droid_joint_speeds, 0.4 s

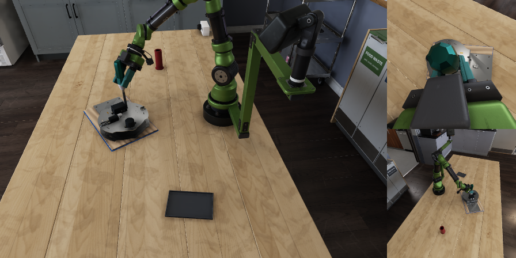R joints 35 10 12 120 44 55 -123, 417 -25 186, 50 50 -71, 71 -71 0, 38. Camera 250 957 765, -9 -75 -65, -99 13 0

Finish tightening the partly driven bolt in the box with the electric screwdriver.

[0.00, 0.02, 0.00, 0.01, 0.03, -0.02, -0.03, 0.70]
